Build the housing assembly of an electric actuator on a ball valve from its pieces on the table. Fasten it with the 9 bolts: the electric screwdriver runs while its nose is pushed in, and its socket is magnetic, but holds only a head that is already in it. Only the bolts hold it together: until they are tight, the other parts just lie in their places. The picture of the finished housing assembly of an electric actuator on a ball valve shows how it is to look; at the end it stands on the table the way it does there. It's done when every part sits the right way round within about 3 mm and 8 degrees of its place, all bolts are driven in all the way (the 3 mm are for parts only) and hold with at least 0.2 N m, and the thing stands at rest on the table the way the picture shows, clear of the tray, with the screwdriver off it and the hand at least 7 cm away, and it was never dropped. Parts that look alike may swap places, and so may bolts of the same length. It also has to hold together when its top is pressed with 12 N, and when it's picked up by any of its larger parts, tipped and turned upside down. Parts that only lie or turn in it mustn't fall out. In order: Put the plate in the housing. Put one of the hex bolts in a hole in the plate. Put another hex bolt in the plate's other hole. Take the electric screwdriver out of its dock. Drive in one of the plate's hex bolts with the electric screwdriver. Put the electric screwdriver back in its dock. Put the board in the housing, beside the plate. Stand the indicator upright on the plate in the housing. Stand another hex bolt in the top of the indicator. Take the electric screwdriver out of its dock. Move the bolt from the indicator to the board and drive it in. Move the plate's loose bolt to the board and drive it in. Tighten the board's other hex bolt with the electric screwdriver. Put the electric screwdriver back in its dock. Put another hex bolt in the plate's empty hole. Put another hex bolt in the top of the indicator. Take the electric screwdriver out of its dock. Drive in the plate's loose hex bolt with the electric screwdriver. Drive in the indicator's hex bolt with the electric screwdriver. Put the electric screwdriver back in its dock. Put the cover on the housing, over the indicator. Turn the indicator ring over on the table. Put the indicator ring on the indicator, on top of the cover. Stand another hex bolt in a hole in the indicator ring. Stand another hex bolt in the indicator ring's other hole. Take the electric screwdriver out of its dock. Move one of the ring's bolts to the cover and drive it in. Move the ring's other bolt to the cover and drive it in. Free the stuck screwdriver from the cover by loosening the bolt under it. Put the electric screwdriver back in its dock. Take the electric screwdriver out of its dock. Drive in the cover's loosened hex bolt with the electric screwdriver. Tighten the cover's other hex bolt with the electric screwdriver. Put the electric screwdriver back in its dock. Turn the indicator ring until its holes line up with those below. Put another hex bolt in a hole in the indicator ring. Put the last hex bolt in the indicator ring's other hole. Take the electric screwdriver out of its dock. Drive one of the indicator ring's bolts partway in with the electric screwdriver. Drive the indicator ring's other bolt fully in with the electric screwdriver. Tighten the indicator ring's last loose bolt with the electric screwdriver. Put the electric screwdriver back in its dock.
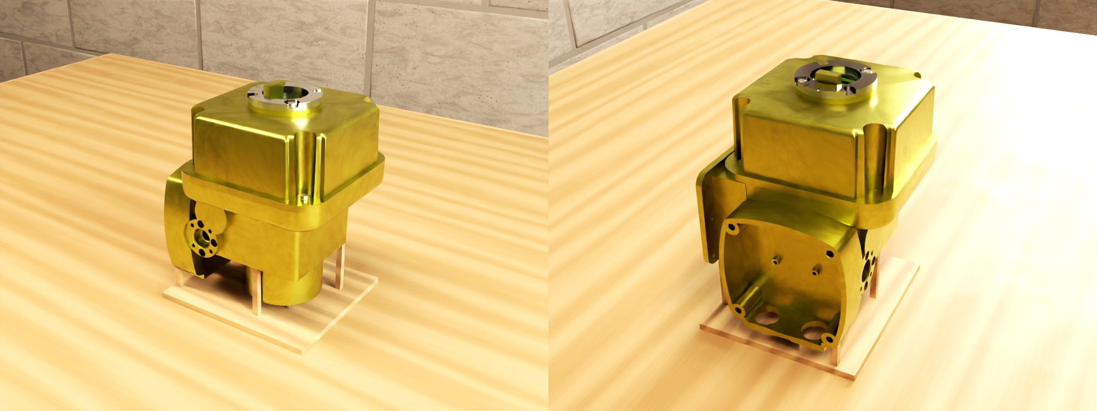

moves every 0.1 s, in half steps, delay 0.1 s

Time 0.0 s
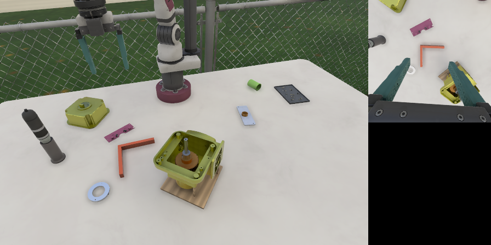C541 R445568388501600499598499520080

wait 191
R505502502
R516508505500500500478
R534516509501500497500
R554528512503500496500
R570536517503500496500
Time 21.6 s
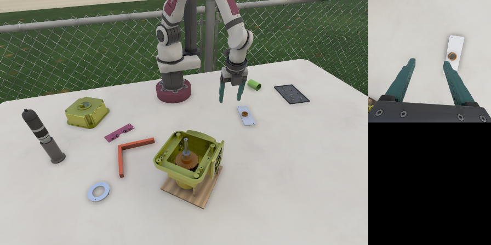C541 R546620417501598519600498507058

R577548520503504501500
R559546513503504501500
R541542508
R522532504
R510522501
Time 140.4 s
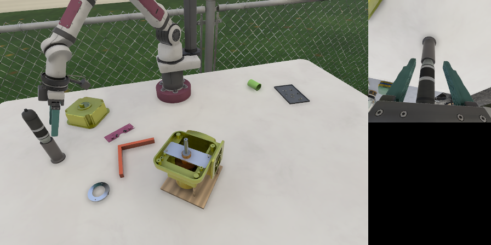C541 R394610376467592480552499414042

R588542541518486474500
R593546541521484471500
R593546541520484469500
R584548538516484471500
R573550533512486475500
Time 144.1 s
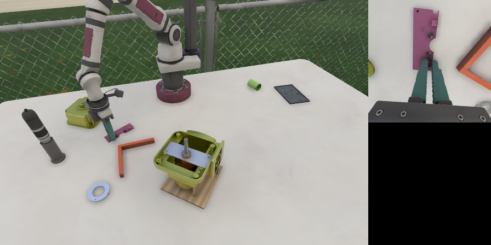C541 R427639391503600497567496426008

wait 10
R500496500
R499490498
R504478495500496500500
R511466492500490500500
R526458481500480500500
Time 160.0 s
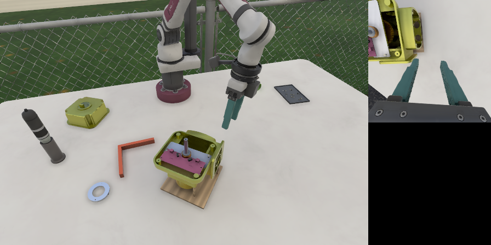C541 R533600367486599498562511578045

R558510591492510507500
R557512592492510507500
R555512593491510505500
R551514595490510503500
R550516596489508501500
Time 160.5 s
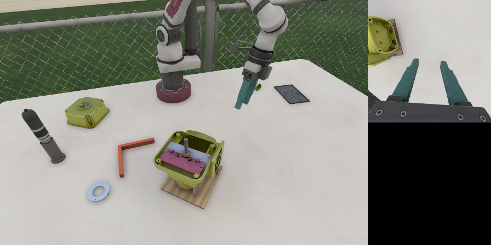C541 R547603391480597490567522571045

R550518596491508500500
R550518596491508500500
R550516596490508499500
R550516596489508497500
R550518596488506495500
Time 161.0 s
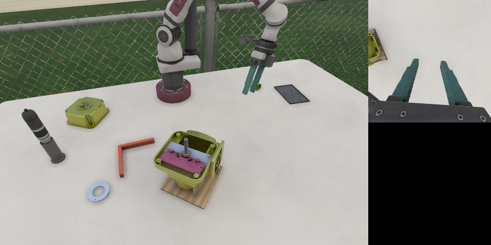C541 R559607416478595480572530563045

R548520597490506494500
R546520598489506492500
R543522597489506492500
R544524599491506491500
R543524597493504490500
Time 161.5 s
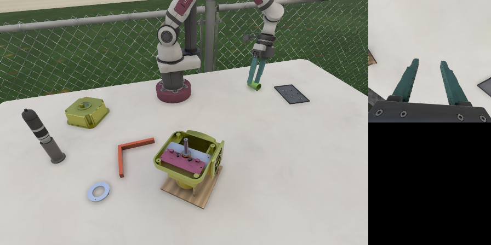C541 R570612441481593469576533555045

R542524595492504489500
R538526595492504489500
R532530597493504488500
R525534593495502487500
R516538584496502488500
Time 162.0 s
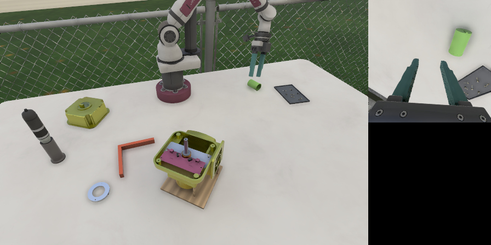C541 R579619466489592461581531550045

R509540568498502492500
R505538547
R504532528503500496500
R502524512
R500514504
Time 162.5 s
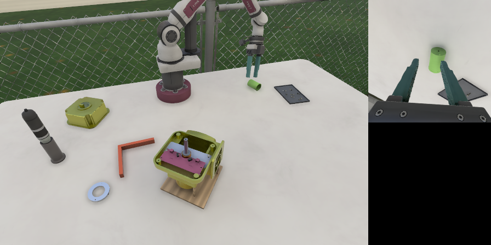C541 R580628477492591460583528549045

R500506500
hold
hold
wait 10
R500502500
R503506501
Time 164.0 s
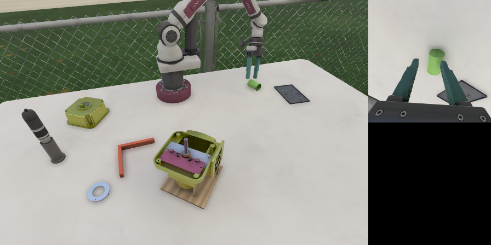C541 R580629477493592461583528549045

R505510502
R507514501
R509520500
R508524498
R504522498
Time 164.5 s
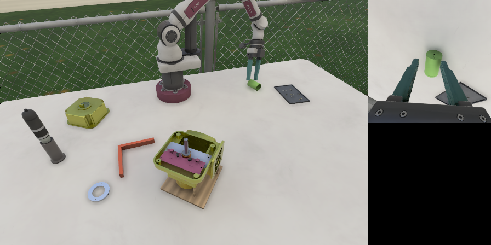C541 R582632477492592460583528549045

R502518499
R502512499
R500508500
hold
R500502500
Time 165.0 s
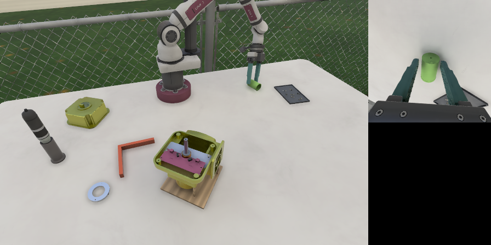C541 R582636477493592460583528549045

hold
R500500500500500500485
hold
hold
hold
hold
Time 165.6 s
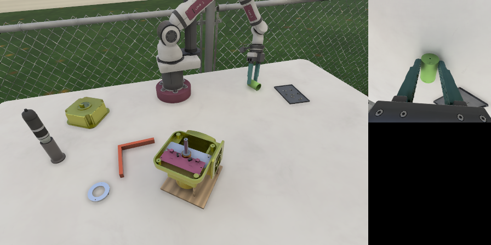C541 R582636477493592461583528549035

R500500500500500500494
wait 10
R500498500
R500492500
R496484497501504502500
R492474493504508503500
R481468481512516505500
R469464464521528509500
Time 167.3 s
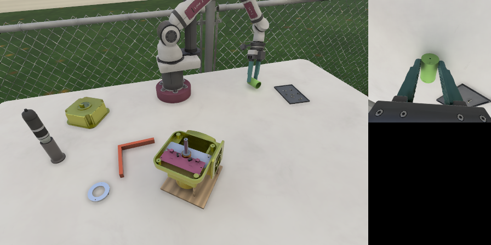C541 R580631475489593465585527545035

R458464448529540512500
R450466436536550512500
R446466429540554510500
R446462422542556507500
R450460420544556501500
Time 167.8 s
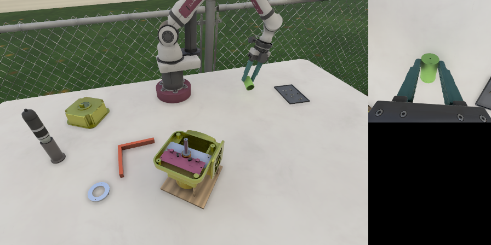C541 R568622458475597506596524514035

R455460422542556498500
R459462420539556492500
R461462416536558487500
R465460414534558484500
R469458414532558480500
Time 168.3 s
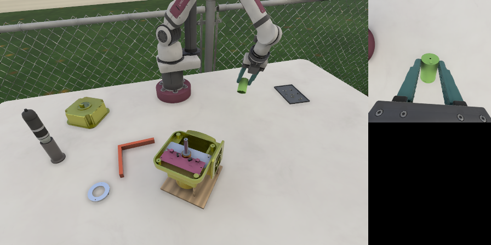C541 R558611437500588548594516471035

R470456411529560478500
R470456407523562476500
R472456406520562473500
R471456404516564471500
R470456403512566471500
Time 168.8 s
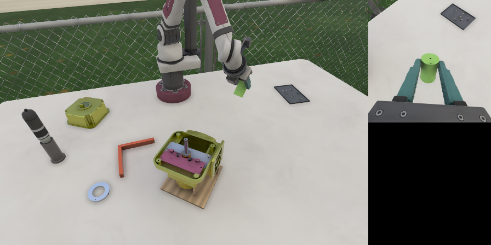C541 R551599413548570552568507427035

R467458397510568472500
R466458395505568472500
R464458396503570471500
R460460397499572473500
R455462399497572477500
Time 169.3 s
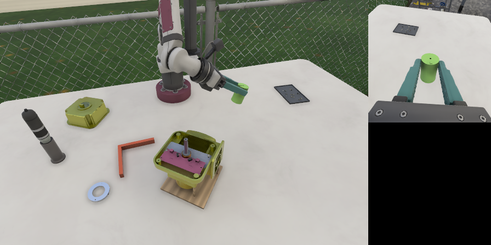C541 R542588386585550513514500401035

R449464402496572480500
R442468406495574482500
R437472409491576484500
R434476415491576487500
R428478421493574490500
